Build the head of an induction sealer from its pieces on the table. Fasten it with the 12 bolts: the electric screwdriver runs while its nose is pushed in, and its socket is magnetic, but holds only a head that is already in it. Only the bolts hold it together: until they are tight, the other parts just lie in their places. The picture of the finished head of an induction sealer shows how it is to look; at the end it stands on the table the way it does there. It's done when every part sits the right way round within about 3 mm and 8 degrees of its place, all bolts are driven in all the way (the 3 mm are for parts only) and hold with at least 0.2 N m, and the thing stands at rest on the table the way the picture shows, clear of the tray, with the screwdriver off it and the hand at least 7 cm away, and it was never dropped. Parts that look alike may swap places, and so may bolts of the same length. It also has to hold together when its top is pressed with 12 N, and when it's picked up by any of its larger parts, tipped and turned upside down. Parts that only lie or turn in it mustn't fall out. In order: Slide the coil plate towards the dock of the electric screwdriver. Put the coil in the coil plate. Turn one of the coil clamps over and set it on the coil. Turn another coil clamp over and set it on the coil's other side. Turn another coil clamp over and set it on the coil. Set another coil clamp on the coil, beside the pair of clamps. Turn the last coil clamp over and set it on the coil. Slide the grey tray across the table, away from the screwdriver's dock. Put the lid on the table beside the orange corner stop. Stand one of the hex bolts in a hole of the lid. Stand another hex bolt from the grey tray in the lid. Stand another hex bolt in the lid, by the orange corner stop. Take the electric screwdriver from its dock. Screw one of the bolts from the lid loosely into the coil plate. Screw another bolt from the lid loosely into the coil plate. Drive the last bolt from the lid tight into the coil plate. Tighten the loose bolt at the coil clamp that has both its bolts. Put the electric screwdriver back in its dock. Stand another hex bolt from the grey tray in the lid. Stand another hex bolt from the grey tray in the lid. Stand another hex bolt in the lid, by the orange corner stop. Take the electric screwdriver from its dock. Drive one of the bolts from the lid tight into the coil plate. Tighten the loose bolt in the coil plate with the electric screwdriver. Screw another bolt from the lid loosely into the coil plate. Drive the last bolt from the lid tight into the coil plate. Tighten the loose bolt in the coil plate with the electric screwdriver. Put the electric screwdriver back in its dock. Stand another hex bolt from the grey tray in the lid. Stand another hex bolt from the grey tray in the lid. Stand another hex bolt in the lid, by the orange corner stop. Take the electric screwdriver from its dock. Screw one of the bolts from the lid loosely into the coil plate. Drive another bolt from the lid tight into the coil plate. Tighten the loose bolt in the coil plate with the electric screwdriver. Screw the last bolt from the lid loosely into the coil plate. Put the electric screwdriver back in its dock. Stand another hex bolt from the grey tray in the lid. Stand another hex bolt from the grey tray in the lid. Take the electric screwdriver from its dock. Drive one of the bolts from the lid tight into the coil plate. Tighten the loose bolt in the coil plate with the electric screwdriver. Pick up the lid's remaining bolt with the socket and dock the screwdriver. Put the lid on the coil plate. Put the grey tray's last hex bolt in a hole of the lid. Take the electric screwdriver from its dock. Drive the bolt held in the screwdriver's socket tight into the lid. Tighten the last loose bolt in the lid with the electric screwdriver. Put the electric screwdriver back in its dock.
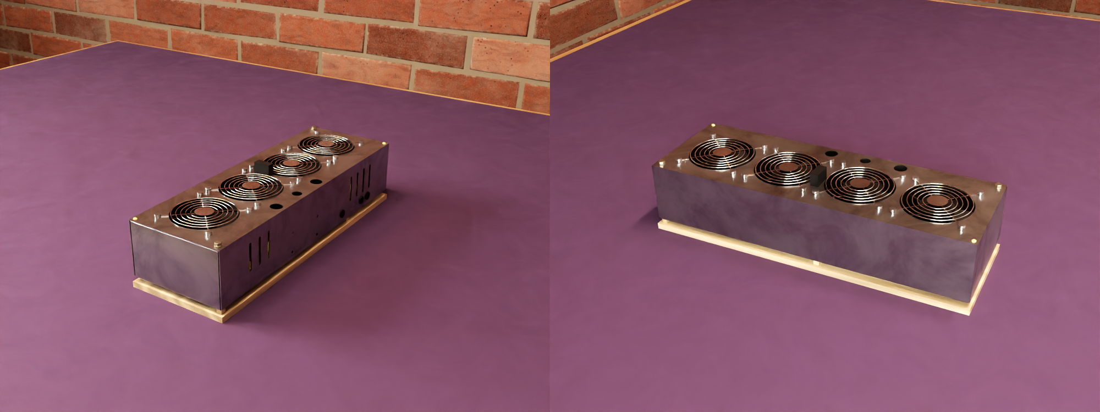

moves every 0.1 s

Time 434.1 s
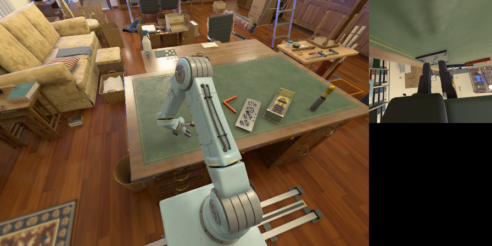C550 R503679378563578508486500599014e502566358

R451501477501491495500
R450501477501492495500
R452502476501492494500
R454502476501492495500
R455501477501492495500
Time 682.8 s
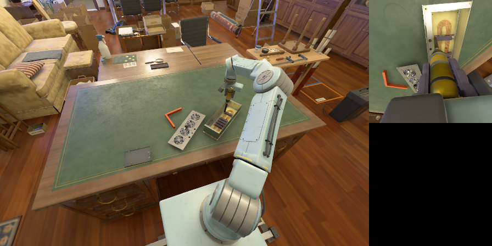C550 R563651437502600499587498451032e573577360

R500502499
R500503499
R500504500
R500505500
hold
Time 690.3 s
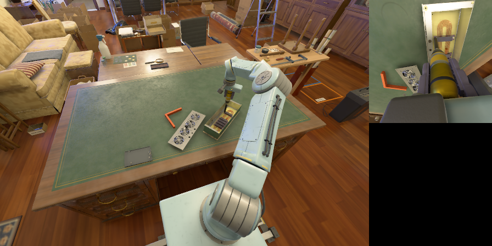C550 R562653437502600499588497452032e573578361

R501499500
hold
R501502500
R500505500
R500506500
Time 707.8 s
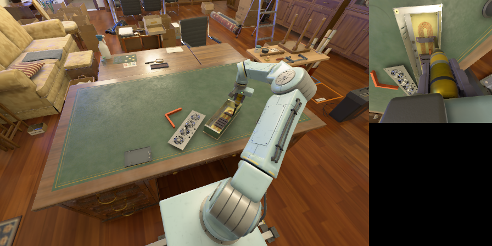C550 R575652428501600500588499452032e584573351

R499492500
R499485500
R500474499
R501466498
R500470498
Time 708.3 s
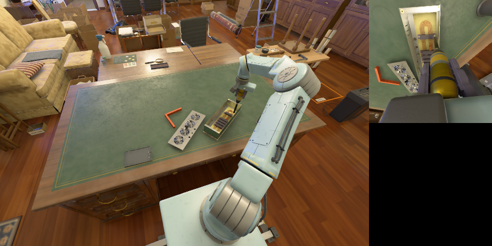C550 R575642427501600501588500452032e583567349

R497480499
R491486494e499491494
R483488487
R474490479
R466492474
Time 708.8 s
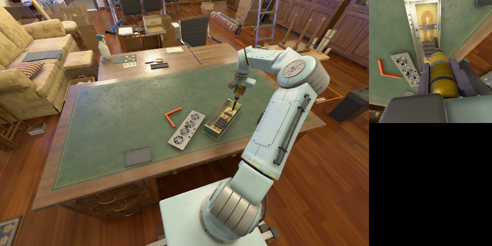C550 R568634422501600501588500452032e581559344

R460495469
R456497467e491478485
R456498468
R458499469
R457498466
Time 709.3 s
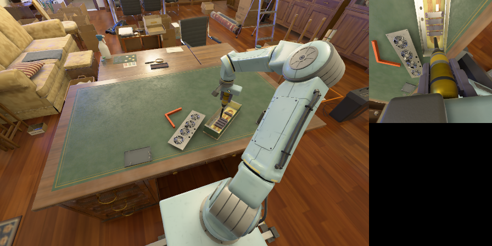C550 R545633405501600501588499452032e575547336

R457497465e485482489
R458497467499500500500
R457499470
R457500471e480489497
R458501471
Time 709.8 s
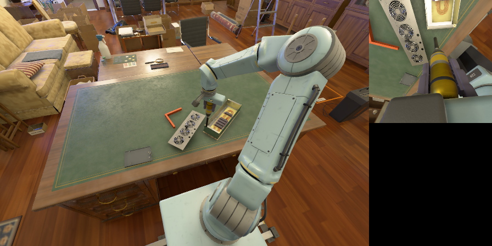C550 R522632387501600500588499452032e565539332

R459500470
R458500469e478491498
R458503469
R461508472
R466516477e478504513
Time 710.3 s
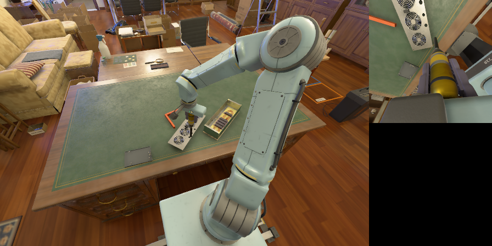C550 R502634372502600500588499452032e552535332

R472524482
R481524488
R489517492500500499500
R496508496
hold
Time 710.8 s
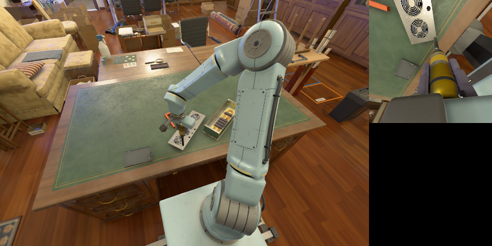C550 R491645364502600501587498452032e544538339

hold
hold
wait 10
R499502499
R497507497
R496511497
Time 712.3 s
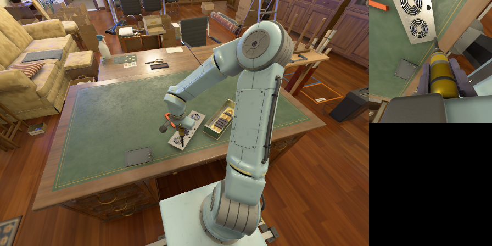C550 R491647364502600500588498452032e543539339

R497511499
R498509501
R499506501
R499503500e502505504
hold
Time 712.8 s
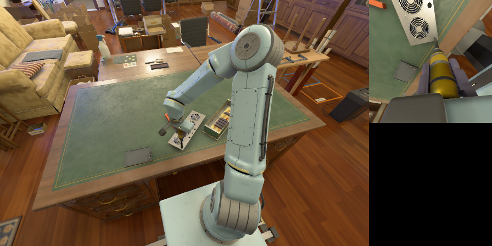C550 R489651364502600501588498452032e542542343

hold
hold
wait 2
R500500500
R500501501
hold
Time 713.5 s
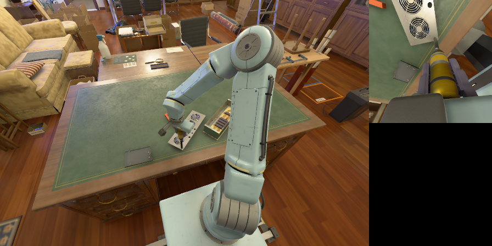C550 R489651364503600500588498452032e542542343

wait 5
R500500499
R499500496
R498500496
R500500501
R503500504
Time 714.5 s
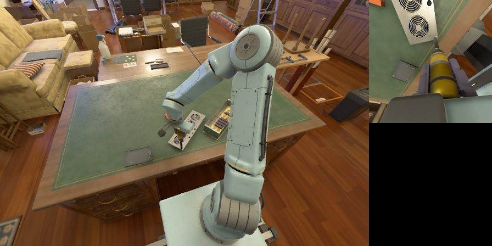C550 R489651363503600501588498452032e541542343

R502500500
R500500496
R501500499
R504500503
R502500502
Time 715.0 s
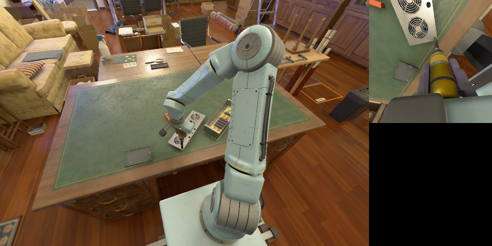C550 R490651363502600500588498452032e542542343

R498500500500500500500
hold
hold
hold
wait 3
R500500499
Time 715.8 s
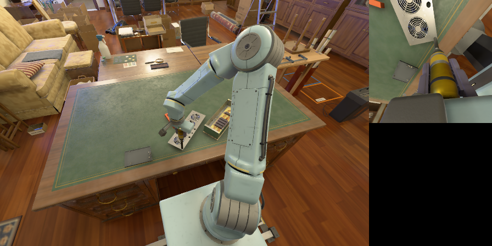C550 R490651363503600500587498452032e542542343

R500501499
R500502499
R500503500
R500504500
hold
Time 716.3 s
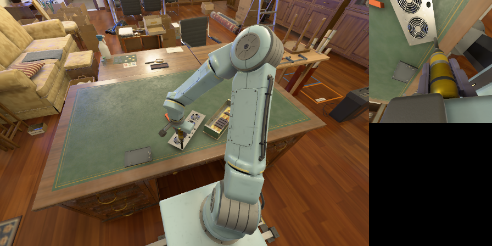C550 R490652363503600500588498452032e541542343

R500501499
R500496499
R500493498
R500489499
R500487500
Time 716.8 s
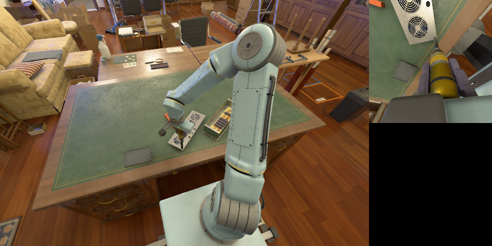C550 R490649363503600500588498452032e542540341

R499485501
R499487501
R500492501
hold
hold
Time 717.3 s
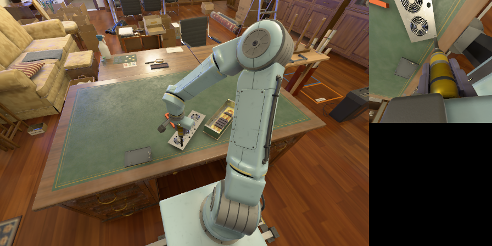C550 R490645363502600500587498452032e543538338

hold
hold
hold
hold
hold
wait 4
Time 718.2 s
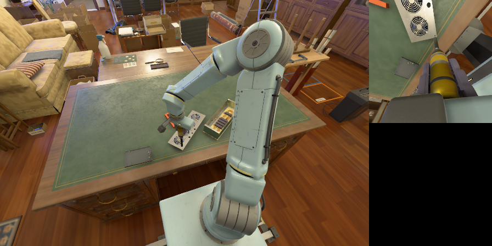C550 R490645363502600500588498452032e543538338

hold
hold
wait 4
R500498500
R502491501
R506483503
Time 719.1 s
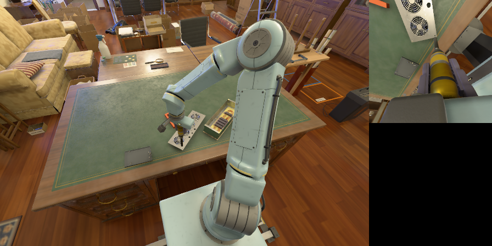C550 R490643363502600500588498452032e544537337

R514477508e516492487
R522476514
R532481520
R539488523
R543493526e528504493
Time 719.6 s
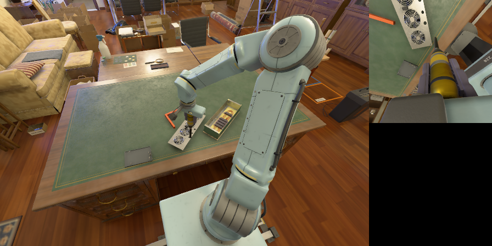C550 R504633372502600500588498452032e554534330

R545496527500500500500
R544499528
R544500529
R544499528e524510502
R543498526
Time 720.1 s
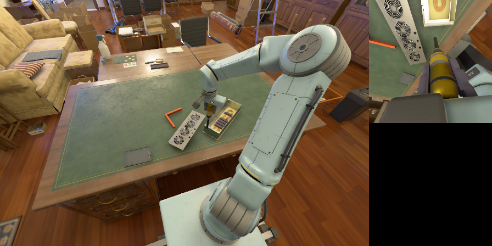C550 R527632387502600500588498452032e568539330

R543499526501500501500
R542502525
R544503524e520516505
R542503524
R534503519
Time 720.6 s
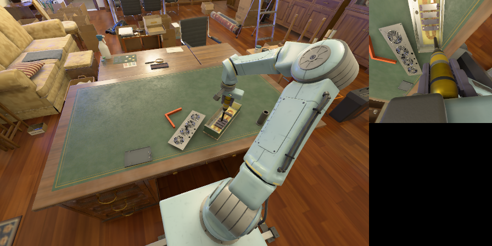C550 R549633400500600500588500452032e579547333

R524503514
R513507508
R505513503
R501520500
R501524499e507513509
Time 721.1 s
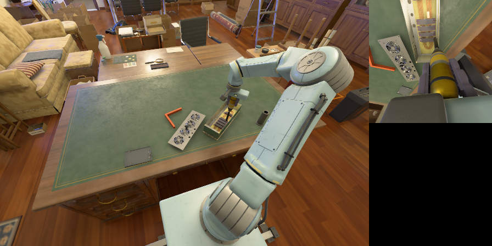C550 R558640405500600500588500452032e582551336

R500521500
R499513500
R499505500
hold
hold
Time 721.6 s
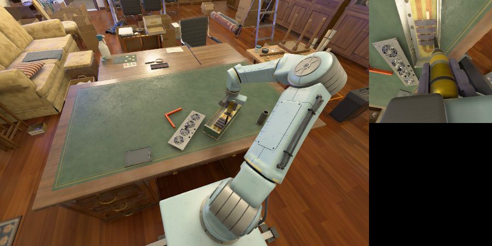C550 R558647405500600500588500452032e583555338

hold
hold
hold
hold
hold
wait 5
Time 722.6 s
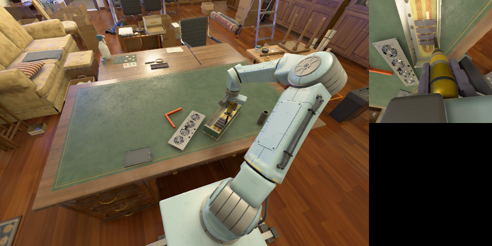C550 R558647405500600500588500452032e583555338

hold
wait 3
R500500500
R499502500
R498504500
R499505500
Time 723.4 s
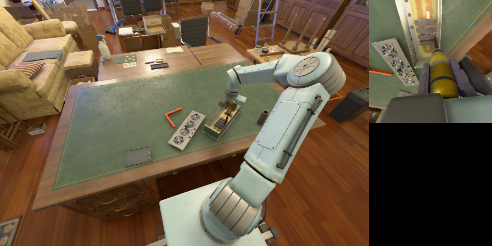C550 R557648405500600500588500452032e583556339

R500505500
R500504500
R500503500
R500502500
R501502500
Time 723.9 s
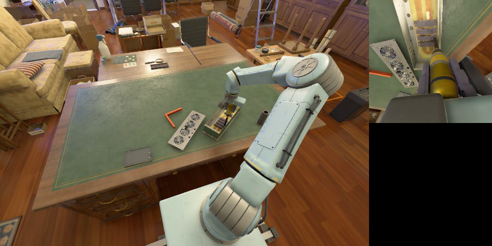C550 R557650405500600500588500452032e584557340

hold
R500501500
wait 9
R500500500
R501502500
R501503500
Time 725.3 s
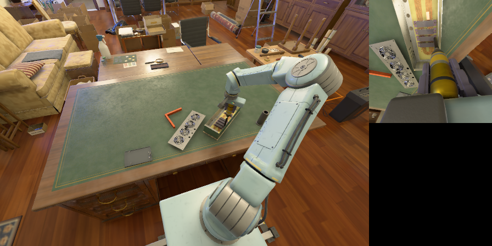C550 R558651405500600500588500452032e584557340

R500504500
R500505501
R500505501
R501505500
hold
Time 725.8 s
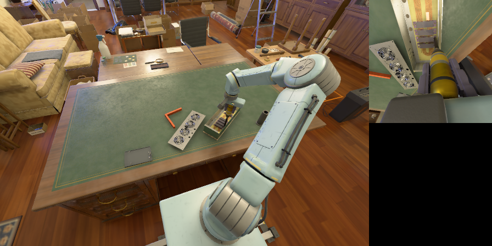C550 R558652405501600500588499452032e583558341

R501502500
hold
hold
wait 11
R500503500
R500504500
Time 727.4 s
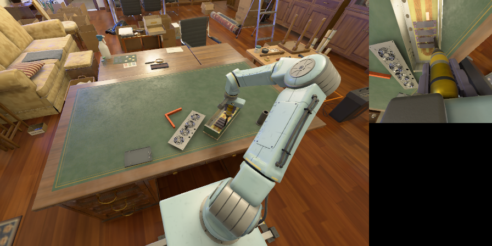C550 R558653405501600500588499452032e584558341

hold
R500503500
hold
hold
hold
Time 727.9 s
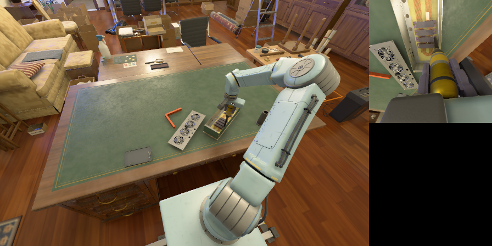C550 R558653405501600500588499452032e583558341

hold
hold
hold
hold
hold
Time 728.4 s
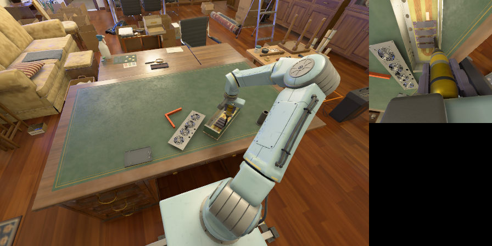C550 R558653405501600500588499452032e583558341

hold
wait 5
R500502500
R501499500
R501495499
R502494499
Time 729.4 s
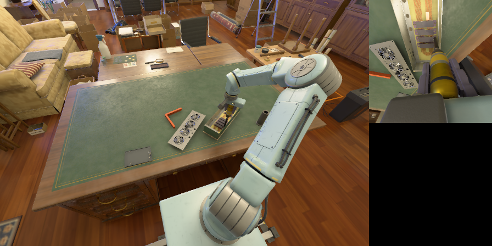C550 R558652405500600500588500452032e584558340

R501492499
hold
hold
hold
hold
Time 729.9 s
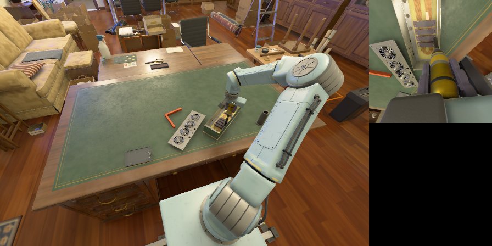C550 R558650405500600500588500452032e584557340

hold
hold
R500496500
R500490500
R500482500
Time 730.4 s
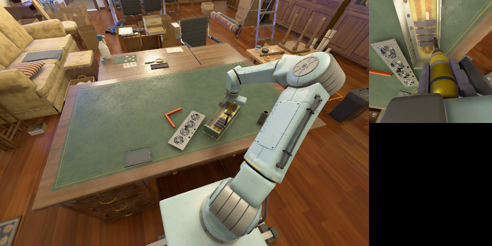C550 R558648405500600500588500452032e583556339

R500475500e498490491
R499473500
R498479499
R493484498
R484487494
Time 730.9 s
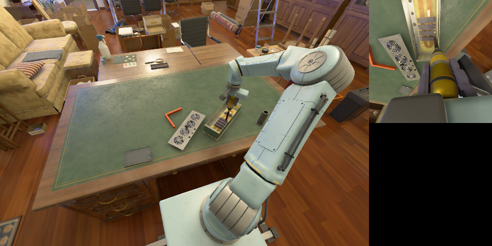C550 R556636404500600500588500452032e581550335

R472487490
R461489487e484488499
R454492485
R450495483499500500500
R448497482e477492504
